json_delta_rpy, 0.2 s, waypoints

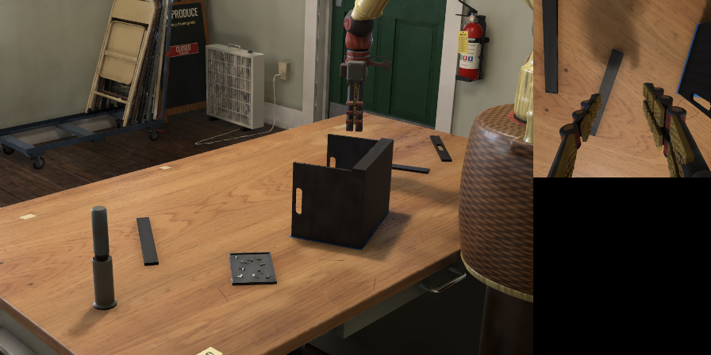R 681 -155 189, -2 0 -100, -56 83 1, 60. Base. Camera -638 1502 778, 67 -66 -34, -70 -71 1

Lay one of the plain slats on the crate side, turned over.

{"arm": {"position": {"x": 13.3, "y": -11.5, "z": -48.0}, "rotation": {"roll": -0.4, "pitch": -0.8, "yaw": -12.0}}}
